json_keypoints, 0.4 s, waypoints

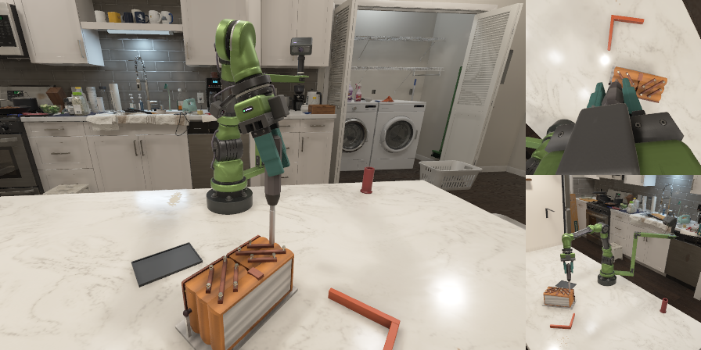R 379 -236 283, 33 12 -94, 33 -94 0, 33. Camera 634 -599 417, -59 74 -33, 78 62 0
{"arm": {"points": [340.0, -249.7, 395.1, 370.5, -210.6, 282.6, 388.2, -260.6, 282.6]}}

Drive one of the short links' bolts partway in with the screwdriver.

{"arm": {"points": [339.5, -250.0, 398.7, 371.3, -215.8, 286.1, 385.7, -256.3, 286.1]}}
